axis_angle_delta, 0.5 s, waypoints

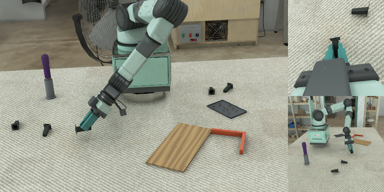R 384 -234 57, 24 -67 -71, -95 -30 -4, 15. Camera 1819 -7 840, -91 0 -42, 3 100 -4

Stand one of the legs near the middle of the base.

position: 2.8 10.4 0.8; rotation: 0.95 -0.05 -0.30 35.0; gripper: 0.0
